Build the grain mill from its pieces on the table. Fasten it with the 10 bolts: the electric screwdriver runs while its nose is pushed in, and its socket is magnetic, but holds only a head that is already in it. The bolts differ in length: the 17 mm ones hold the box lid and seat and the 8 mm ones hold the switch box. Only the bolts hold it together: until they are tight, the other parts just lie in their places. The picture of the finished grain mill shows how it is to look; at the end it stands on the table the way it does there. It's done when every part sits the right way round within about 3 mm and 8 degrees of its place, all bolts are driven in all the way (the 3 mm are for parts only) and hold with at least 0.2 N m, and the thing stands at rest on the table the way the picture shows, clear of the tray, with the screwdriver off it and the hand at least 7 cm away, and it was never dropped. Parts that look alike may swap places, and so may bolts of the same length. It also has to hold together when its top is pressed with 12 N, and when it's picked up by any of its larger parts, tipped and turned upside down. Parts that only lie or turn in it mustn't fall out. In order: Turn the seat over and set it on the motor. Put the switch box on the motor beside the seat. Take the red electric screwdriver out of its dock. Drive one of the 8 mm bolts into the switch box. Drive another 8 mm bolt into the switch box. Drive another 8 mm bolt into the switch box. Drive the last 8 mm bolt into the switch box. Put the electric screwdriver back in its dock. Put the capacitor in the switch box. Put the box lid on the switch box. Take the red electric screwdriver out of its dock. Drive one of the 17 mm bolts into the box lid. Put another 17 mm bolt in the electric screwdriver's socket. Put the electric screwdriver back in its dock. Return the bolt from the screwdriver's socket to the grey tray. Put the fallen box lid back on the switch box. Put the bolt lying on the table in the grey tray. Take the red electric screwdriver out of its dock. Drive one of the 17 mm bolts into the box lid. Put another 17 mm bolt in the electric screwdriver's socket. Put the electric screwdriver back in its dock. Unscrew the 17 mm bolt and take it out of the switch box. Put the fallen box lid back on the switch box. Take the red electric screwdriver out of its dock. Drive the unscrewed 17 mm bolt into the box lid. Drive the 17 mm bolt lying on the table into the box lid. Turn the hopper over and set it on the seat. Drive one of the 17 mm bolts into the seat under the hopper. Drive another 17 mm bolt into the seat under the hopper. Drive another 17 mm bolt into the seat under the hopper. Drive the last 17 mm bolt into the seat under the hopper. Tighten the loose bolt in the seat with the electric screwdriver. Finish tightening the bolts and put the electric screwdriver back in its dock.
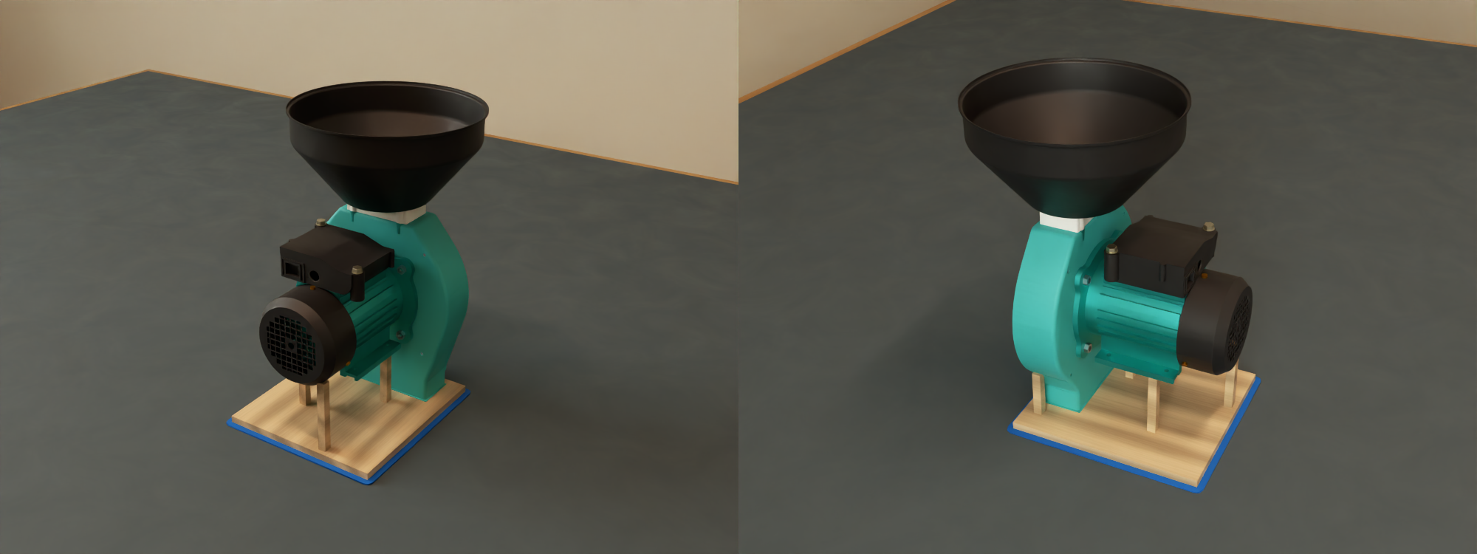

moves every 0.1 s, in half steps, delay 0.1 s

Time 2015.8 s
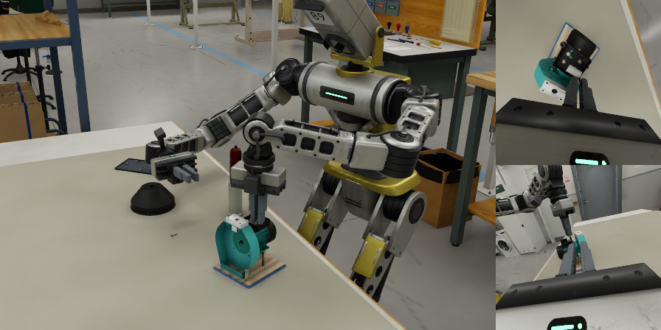C522 R468638563554497416416500446010e476644670 L507648526500600501595500469006e578603518

L500498498500408498500
L500498498500408498500
L502498500498410500500e500498500
Re498504502 L502498500498410500500
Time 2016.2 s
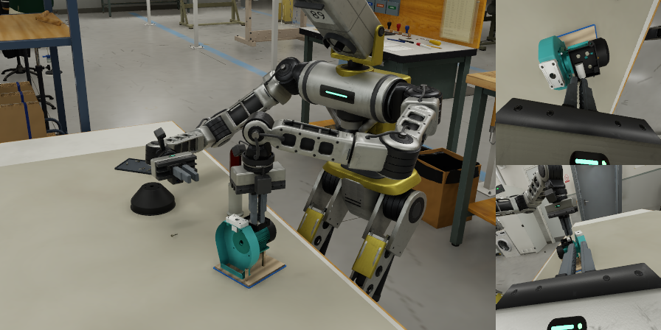C522 R468638563554497416416500446010e476643670 L507648526500600500589500546006e578604518

L502498498500410500500e500500500
Re498504502 L502500500500410498500
L502500500500408498500e498500500
L502500500500408500500
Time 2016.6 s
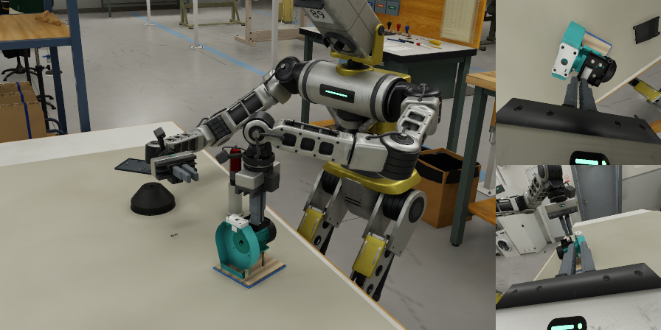C522 R468638563554497416416500446010e476645670 L507647526499600500539501592006e578605518

L502500500500410500500
L502500500500410500500
L502500500502410498500
L502500500502410498500e498500500
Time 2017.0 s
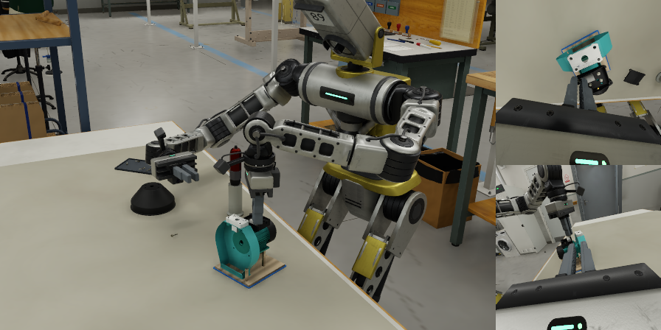C522 R468638563554497416416500446010e476645670 L507647525499600499470500596006e578606519

Re502500500 L502500502500410500500
L502500502500410500500
L502500502500410500500
L500500500500410498500
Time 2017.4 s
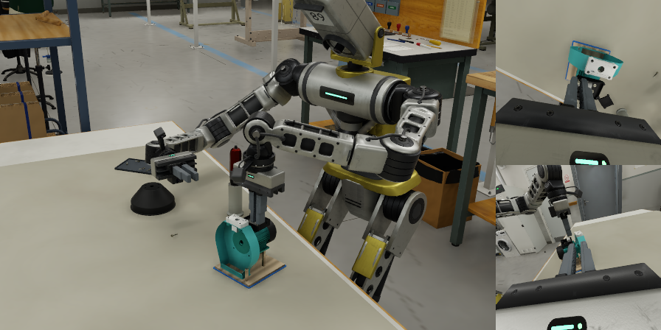C522 R468638563554497416416500446010e476644670 L507647525499600499416500554006e578606519

L500500500502410500500
L500500500500408500500
L500500500500408500500
L500500500500410500500
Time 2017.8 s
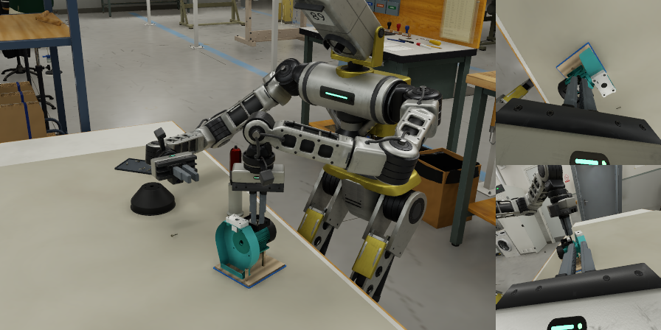C522 R468638563554497416416500446010e476645670 L507647525500600500400500496006e577607519

L500500500500410500500
L500500500500410500500e500502500
L500500500500430500500
L500500500500468500500
